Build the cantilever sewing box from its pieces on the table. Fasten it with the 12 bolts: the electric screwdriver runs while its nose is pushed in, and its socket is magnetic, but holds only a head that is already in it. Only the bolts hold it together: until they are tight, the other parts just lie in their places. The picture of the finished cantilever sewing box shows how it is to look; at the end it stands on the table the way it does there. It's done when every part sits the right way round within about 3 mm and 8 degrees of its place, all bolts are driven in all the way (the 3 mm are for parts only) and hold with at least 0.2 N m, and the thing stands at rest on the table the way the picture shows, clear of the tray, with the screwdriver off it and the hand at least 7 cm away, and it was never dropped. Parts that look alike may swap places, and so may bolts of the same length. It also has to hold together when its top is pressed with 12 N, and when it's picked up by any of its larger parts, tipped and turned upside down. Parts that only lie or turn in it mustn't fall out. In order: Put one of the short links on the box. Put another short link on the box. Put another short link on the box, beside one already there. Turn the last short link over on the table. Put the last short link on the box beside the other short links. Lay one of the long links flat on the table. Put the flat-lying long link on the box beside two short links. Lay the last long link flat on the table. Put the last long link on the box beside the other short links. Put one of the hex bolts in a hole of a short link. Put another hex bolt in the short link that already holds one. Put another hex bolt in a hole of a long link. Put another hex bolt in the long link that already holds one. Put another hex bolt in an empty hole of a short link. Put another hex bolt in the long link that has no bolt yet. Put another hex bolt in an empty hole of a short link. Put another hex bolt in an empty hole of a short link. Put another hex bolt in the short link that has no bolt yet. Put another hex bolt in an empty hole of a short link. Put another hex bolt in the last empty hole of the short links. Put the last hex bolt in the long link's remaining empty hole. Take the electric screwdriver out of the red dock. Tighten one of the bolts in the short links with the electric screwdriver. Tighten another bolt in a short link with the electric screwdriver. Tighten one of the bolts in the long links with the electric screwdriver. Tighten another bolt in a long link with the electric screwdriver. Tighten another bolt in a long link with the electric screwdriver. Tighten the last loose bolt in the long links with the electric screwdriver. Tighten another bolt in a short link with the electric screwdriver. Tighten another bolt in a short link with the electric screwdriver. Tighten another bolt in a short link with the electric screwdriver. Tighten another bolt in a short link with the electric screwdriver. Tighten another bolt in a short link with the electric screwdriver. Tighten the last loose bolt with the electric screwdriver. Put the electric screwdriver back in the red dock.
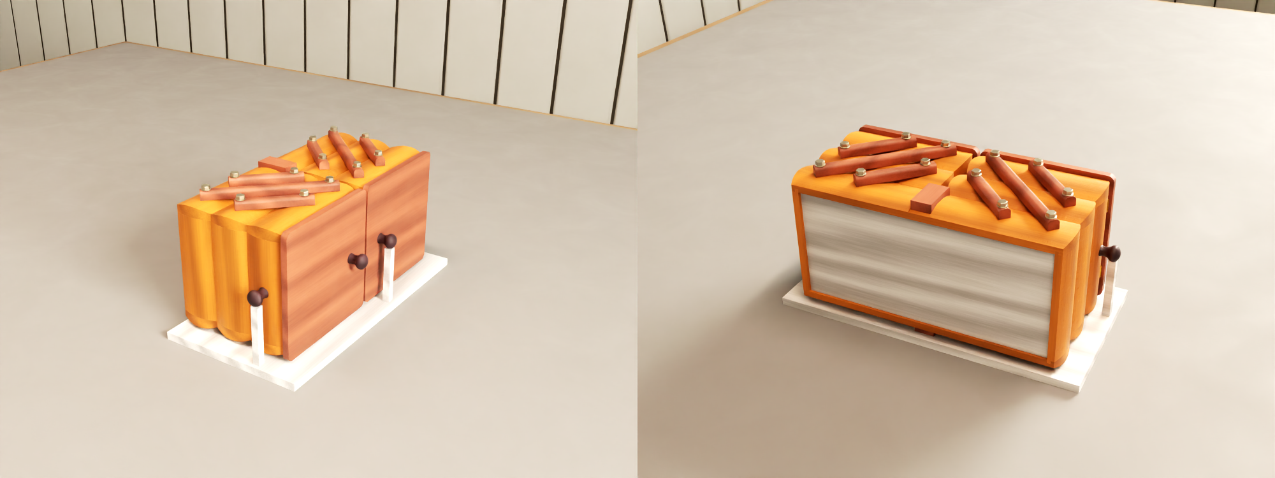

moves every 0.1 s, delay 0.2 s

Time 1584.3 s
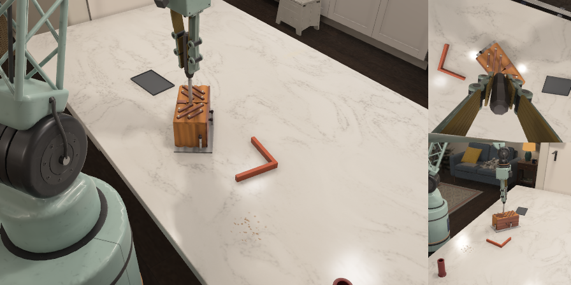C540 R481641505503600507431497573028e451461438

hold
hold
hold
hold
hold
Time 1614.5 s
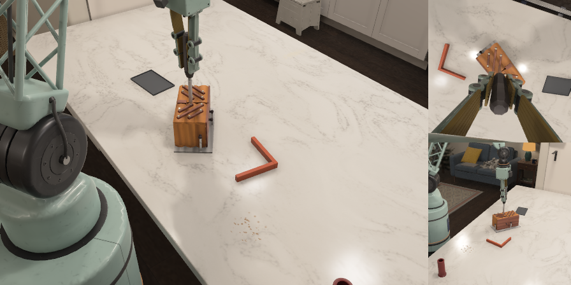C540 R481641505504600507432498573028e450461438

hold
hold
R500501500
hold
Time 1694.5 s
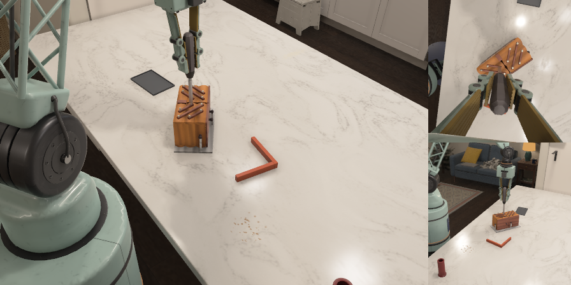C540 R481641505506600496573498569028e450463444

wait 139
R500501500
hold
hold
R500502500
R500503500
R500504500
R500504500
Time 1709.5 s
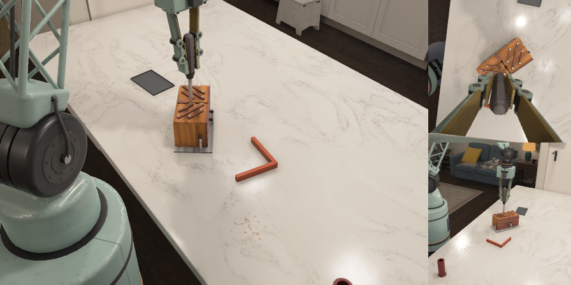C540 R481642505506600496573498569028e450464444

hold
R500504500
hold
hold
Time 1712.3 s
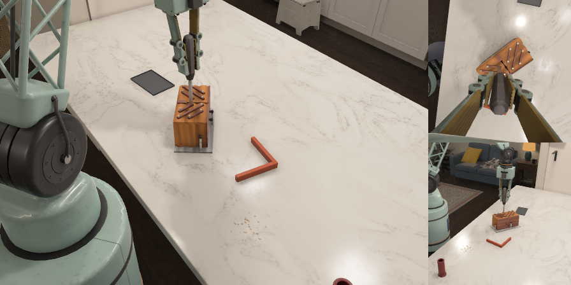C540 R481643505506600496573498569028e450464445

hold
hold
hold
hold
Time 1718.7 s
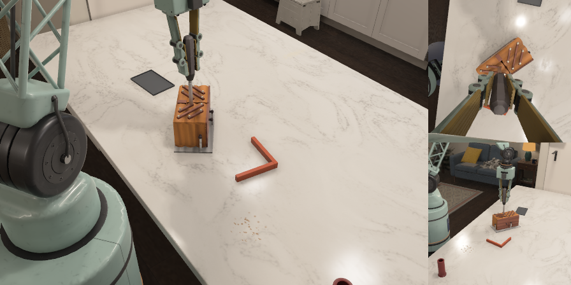C540 R481643505506600496572498569028e451464445

R500503500
hold
hold
hold
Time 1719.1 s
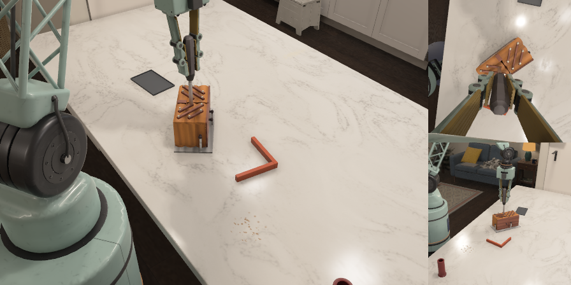C540 R481643505506600496572498569028e451464445

hold
hold
hold
hold
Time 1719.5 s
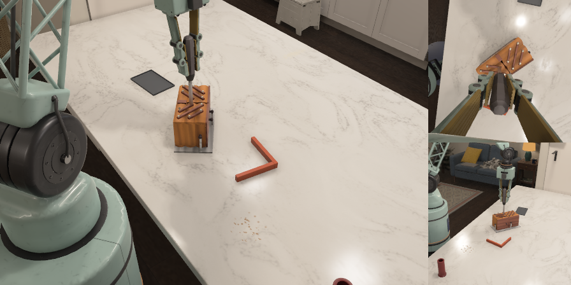C540 R481643505506600496572498569028e451464445

hold
hold
hold
hold
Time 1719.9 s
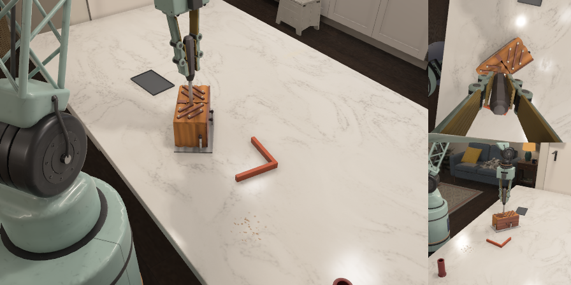C540 R481643505506600496572498569028e451464445

hold
hold
hold
hold
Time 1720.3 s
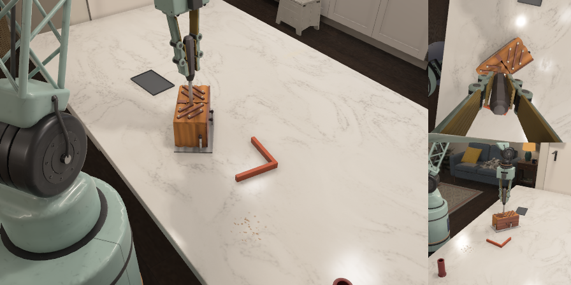C540 R481643505506600496572498569028e451464445

hold
hold
hold
hold
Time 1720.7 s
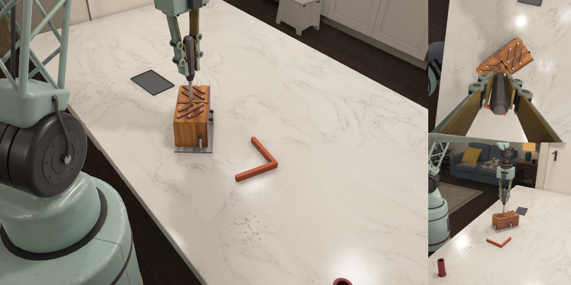C540 R481643505506600496572498569028e451464445

hold
hold
hold
hold
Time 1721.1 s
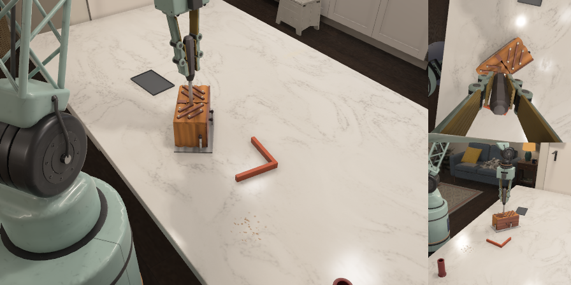C540 R481643505506600496572498569028e451464445

hold
hold
hold
hold
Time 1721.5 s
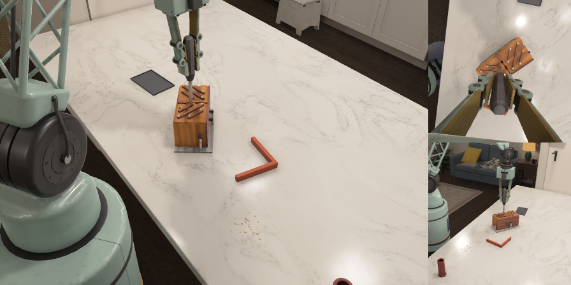C540 R481643505506600496572498569028e451464445

hold
hold
hold
hold
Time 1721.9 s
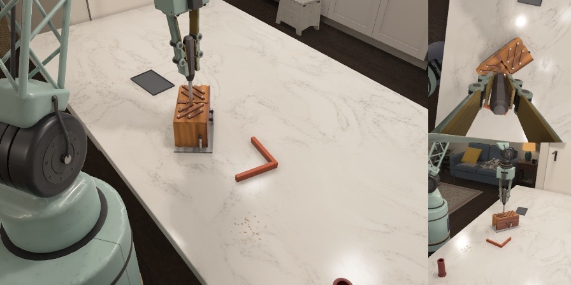C540 R481643505506600496572498569028e451464445

hold
hold
hold
hold
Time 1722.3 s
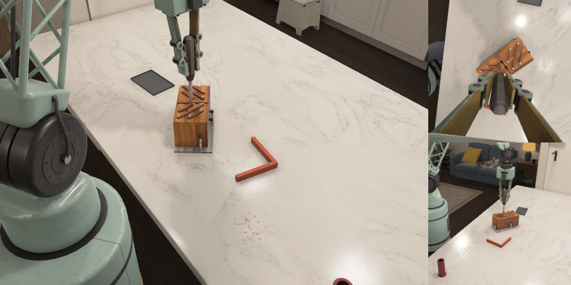C540 R481643505506600496572498569028e451464445

hold
hold
hold
hold
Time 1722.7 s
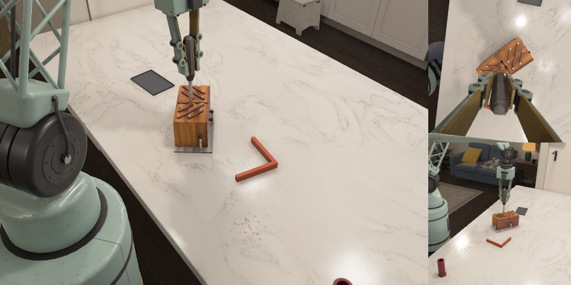C540 R481643505506600496572498569028e451464445

hold
hold
hold
hold
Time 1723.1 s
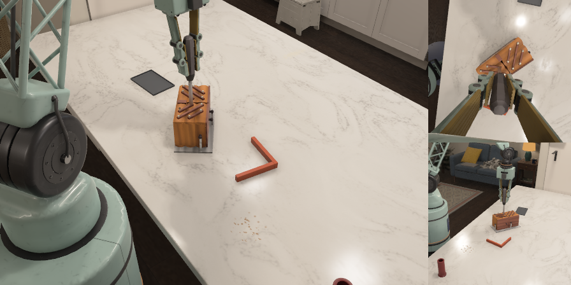C540 R481643505506600496572498569028e451464445

hold
hold
hold
hold
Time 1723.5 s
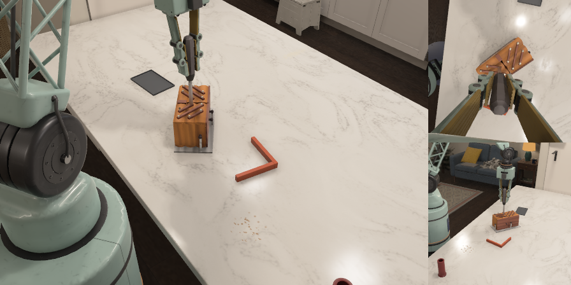C540 R481643505506600496572498569028e451464445

hold
hold
hold
hold
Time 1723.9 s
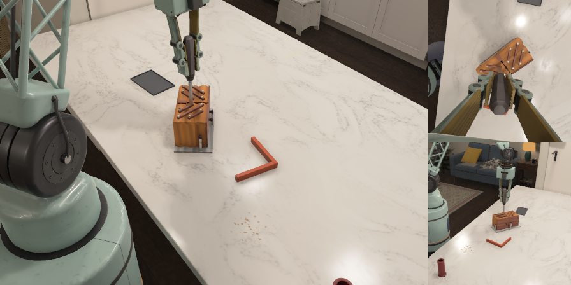C540 R481643505506600496572498569028e451464445

hold
hold
hold
hold
hold
hold
R500503500
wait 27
R500502500
R500500500500499500500
R500499500500498500500
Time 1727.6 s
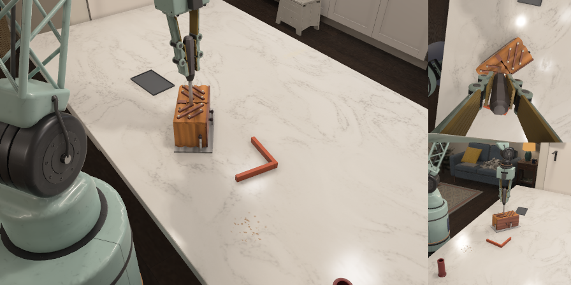C540 R481644505506600496572498569028e451464445

R500499499500497500500
R500499500500497500500
R500498500
hold
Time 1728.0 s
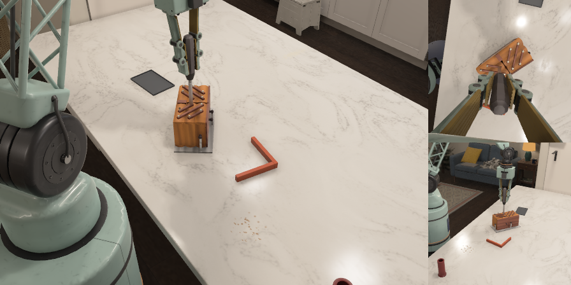C540 R481643505506600497570498571028e450464444

R500497500
R500495500
R500494500
hold
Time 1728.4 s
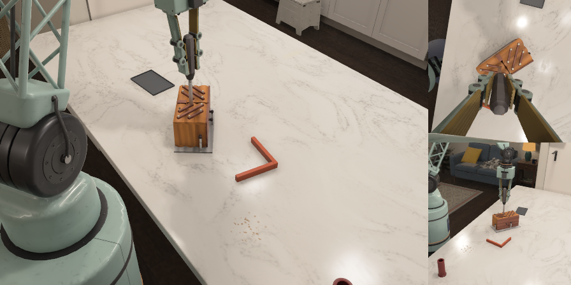C540 R481642505506600496570498572028e450463444

hold
hold
hold
hold
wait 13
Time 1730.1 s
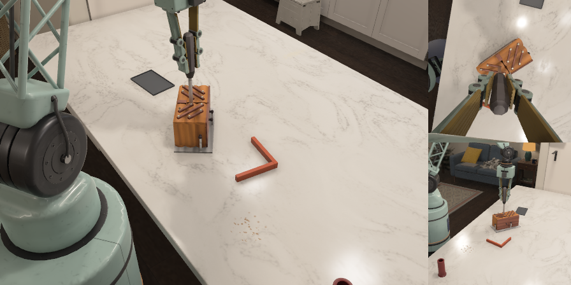C540 R481641505506600496570498572028e450463443

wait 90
R500498500
R499496499
R497495497
R491496491
R486497486
R484498485
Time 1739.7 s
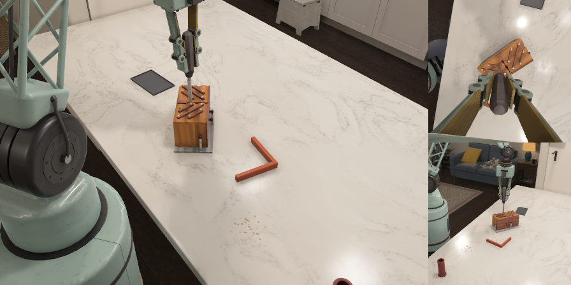C540 R479640504506600496570498572028e449462441

R485499486
R490500491
R495499495
R499500499
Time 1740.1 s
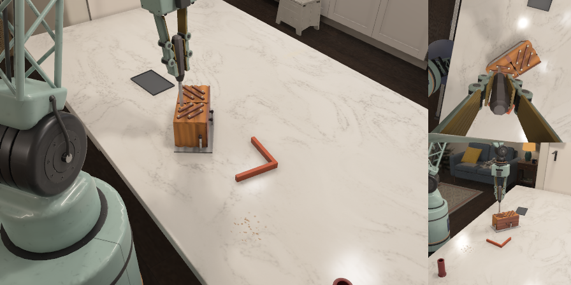C540 R473640498507600497570497572028e445460437

R500501500
hold
R500501500500499500500
R500501500500495500500
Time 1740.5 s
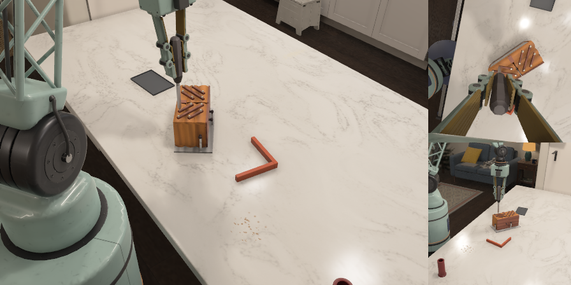C540 R473640498506600496570498572028e445460438

R500501500500488500500
R500501499500476500500
R499501499500465500500
R499500499500460500500
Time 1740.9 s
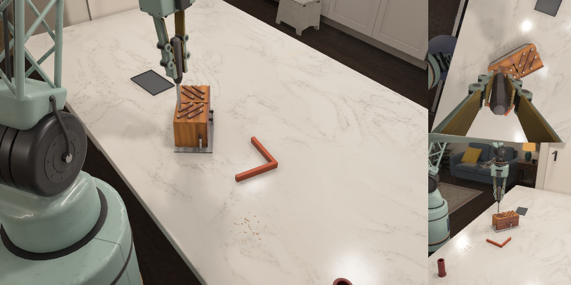C540 R473641498507600498554498584028e445460438

R500500499500461500500
R500500500500462500500
R500500500499463501500
R500500499500464500500
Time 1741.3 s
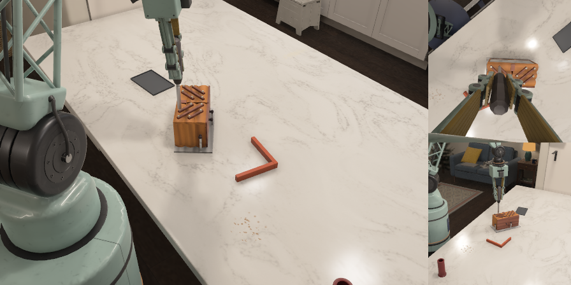C540 R473641497507600502499498600028e445459435

R500500499500465500500
R500500499500467500500
R501500500499472500500
R501500500499478500500
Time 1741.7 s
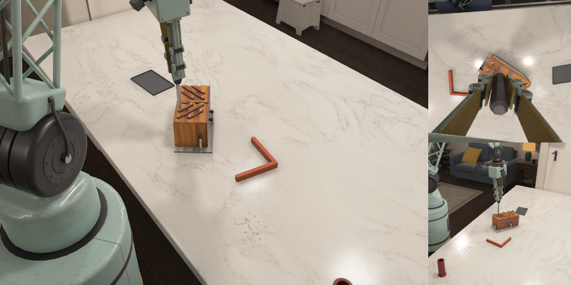C540 R473641497506600506449498586028e445459434

R500500500500487500500
hold
R500500500
hold
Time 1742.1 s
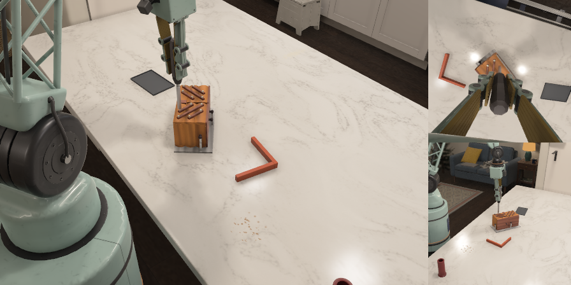C540 R473641497504600507432498573028e446459433

hold
hold
hold
hold
hold
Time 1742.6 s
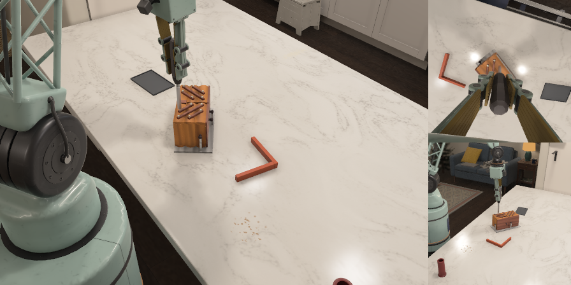C540 R473641497504600507432498573028e446459433

hold
hold
hold
hold
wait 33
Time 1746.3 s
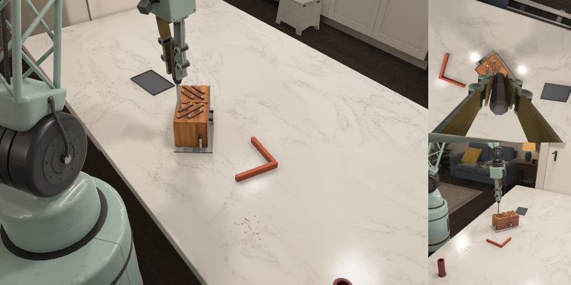C540 R473641497504600507432498573028e446459433

hold
hold
hold
hold
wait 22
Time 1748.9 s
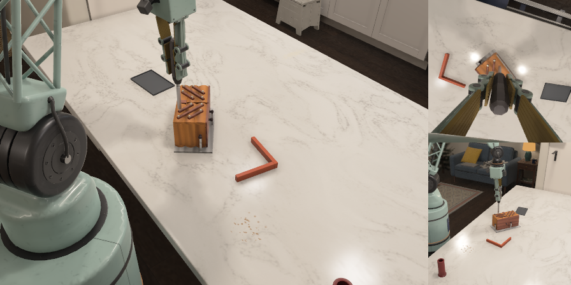C540 R473641497504600507432498573028e446459433

hold
hold
hold
hold
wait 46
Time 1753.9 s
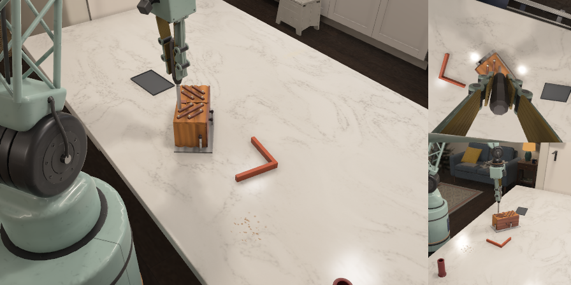C540 R473641497505600507432498573028e446459433

hold
hold
hold
hold
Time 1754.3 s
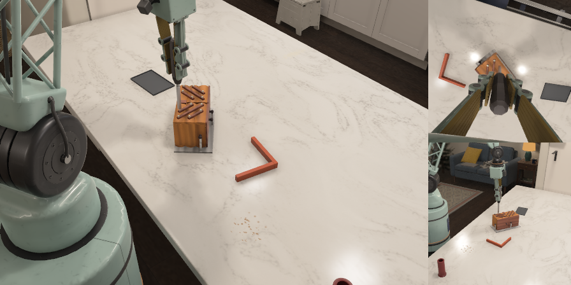C540 R473641497504600507432498573028e446459433

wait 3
R500501500
R500502500
R500503500500501500500
R500503500
R500503500
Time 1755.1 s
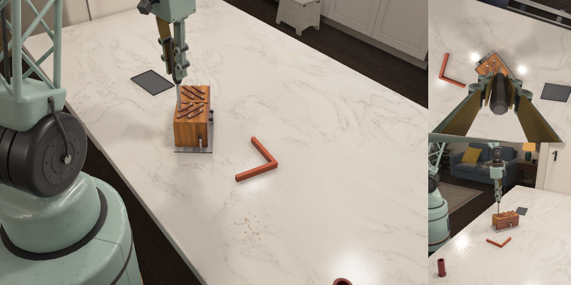C540 R473641497505600507432498573028e446459433

R500504500
R500504500
R500504500
hold
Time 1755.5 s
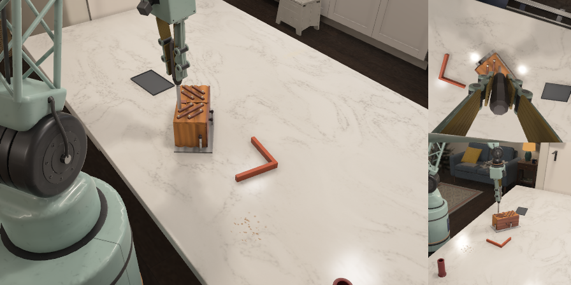C540 R473642497505600507433498574028e446459434

R500504500
hold
R500504500
hold
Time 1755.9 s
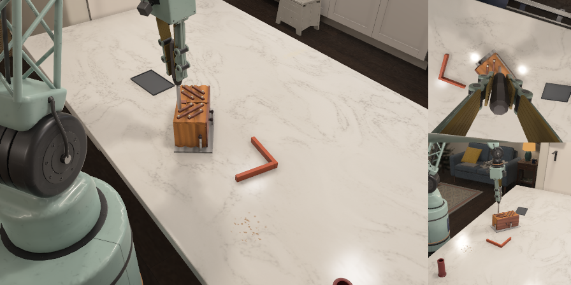C540 R473642497505600507433498574028e446459434

hold
hold
hold
hold
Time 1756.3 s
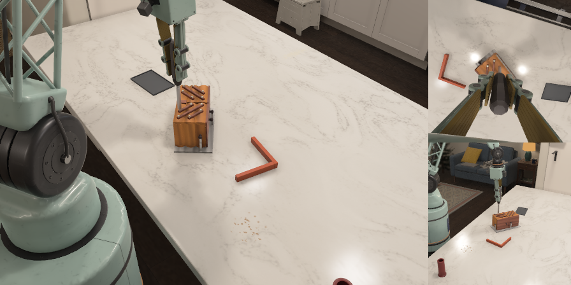C540 R473642497505600507433498574028e446459435

hold
hold
hold
hold
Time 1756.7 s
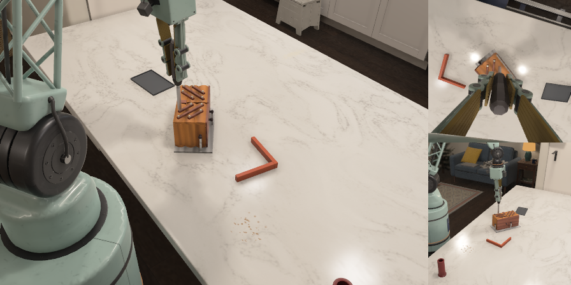C540 R473643497505600507433498574028e446459435

hold
hold
hold
hold
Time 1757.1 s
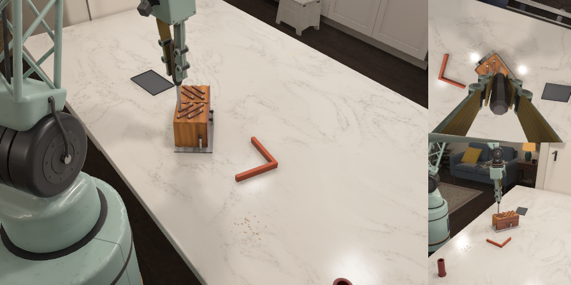C540 R473643497505600507433498574028e446459435

hold
hold
hold
hold
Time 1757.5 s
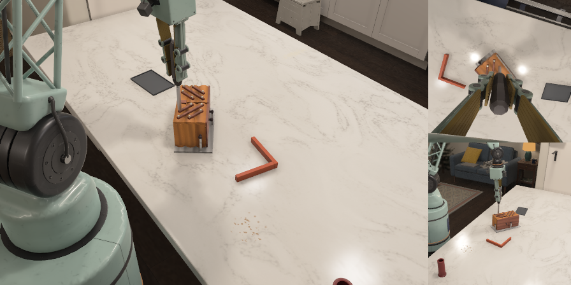C540 R473643497505600507433498574028e446459435

hold
hold
hold
hold
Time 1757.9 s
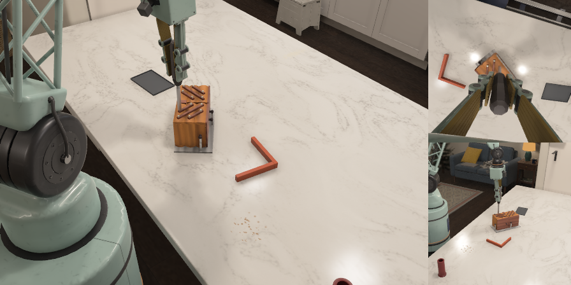C540 R473643497505600507433498574028e446459435

hold
hold
hold
hold
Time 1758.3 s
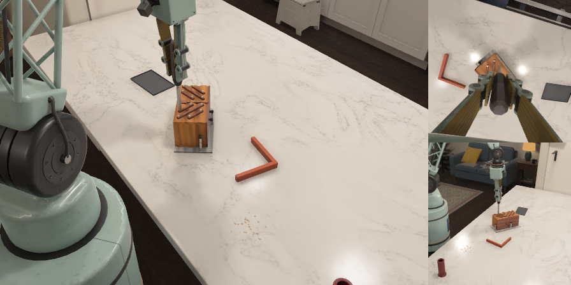C540 R473643497505600507433498574028e446459435

hold
hold
hold
hold
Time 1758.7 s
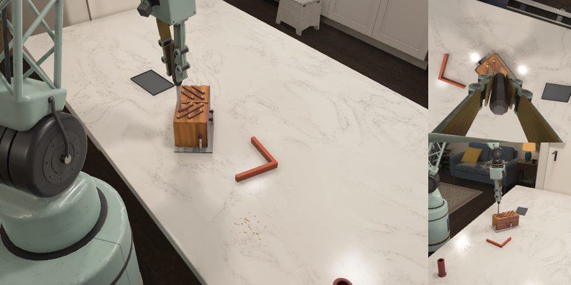C540 R473643497505600507433498574028e446459435

hold
hold
hold
hold
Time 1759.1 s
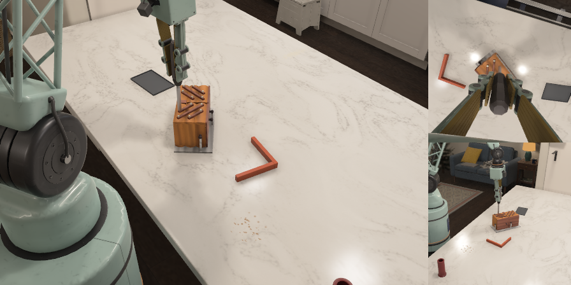C540 R473643497505600507433498574028e446459435

hold
hold
hold
hold
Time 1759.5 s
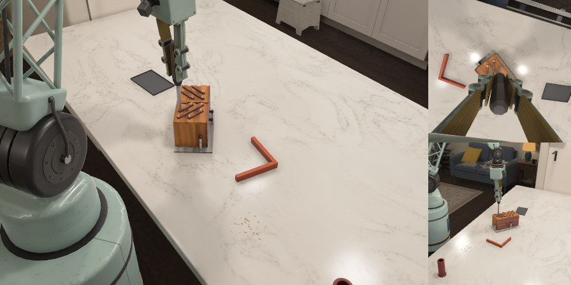C540 R473643497505600507433498574028e446459435

hold
hold
hold
hold
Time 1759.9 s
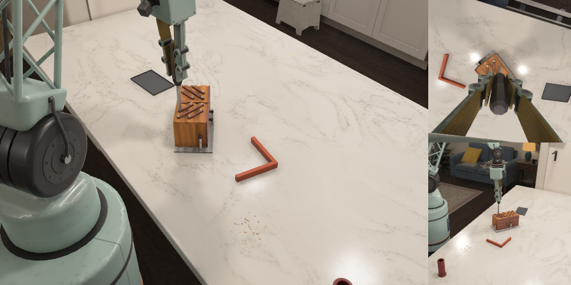C540 R473643497505600507433498574028e446459435

hold
hold
hold
hold
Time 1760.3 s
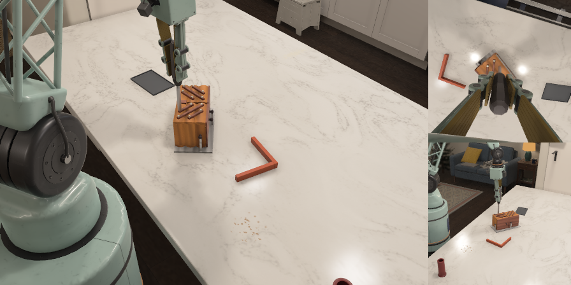C540 R473643497505600507433498574028e446459435

hold
hold
hold
hold
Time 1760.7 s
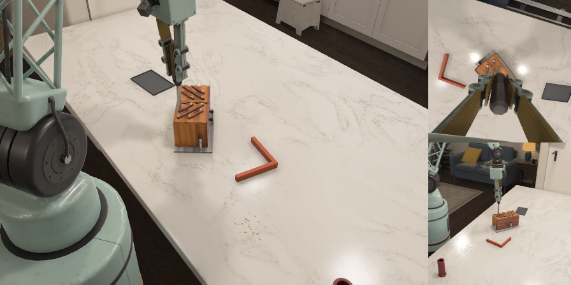C540 R473643497505600507433498574028e446459435

hold
hold
hold
hold
